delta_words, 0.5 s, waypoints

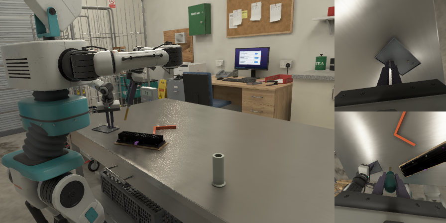R -214 261 1326, -33 91 24, 29 34 -89, 30. L -374 453 1510, -9 94 33, -97 0 -25, 8. Base. Camera 472, -1 25 97, 100 6 0

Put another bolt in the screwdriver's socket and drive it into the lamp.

R up 1 close 30 L right 0 close 8 B500500500
